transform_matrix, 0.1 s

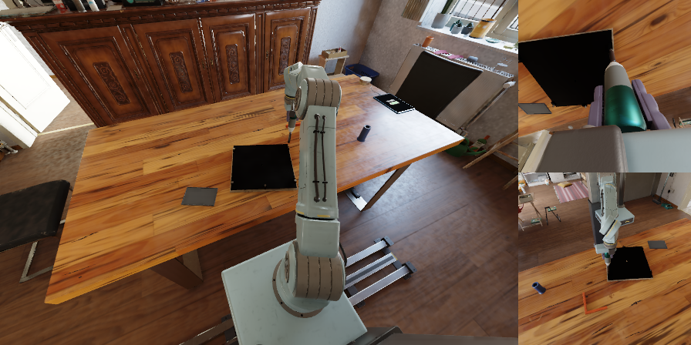R 661 -273 218, 1 0 -100, -25 -97 0, 35. Base. Camera 11 155 736, 59 -25 -77, -39 -92 0
matrix: 0.968 -0.252 0.008 0.661 -0.252 -0.968 0.000 -0.273 0.007 -0.002 -1.000 0.218; gripper: 0.035
base: 0.000 0.000 0.000

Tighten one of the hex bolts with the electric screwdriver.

matrix: 0.968 -0.252 0.006 0.661 -0.252 -0.968 -0.003 -0.273 0.007 0.001 -1.000 0.219; gripper: 0.026
